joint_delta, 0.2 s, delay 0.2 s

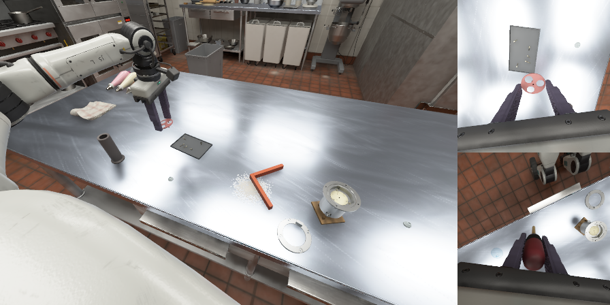R joints 118 65 -92 106 -72 109 -111, 398 -332 264, 0 0 -100, 42 91 0, 36. L joints 90 72 -82 86 -97 96 -60, 472 503 136, 6 11 -99, -96 -27 -8, 55. Torso joints 286. Base. Head 30 45. Camera 141 40 498, 61 35 -71, 50 -87 0

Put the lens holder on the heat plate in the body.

R497502499504498496501490 L502420516551545542854498 T504
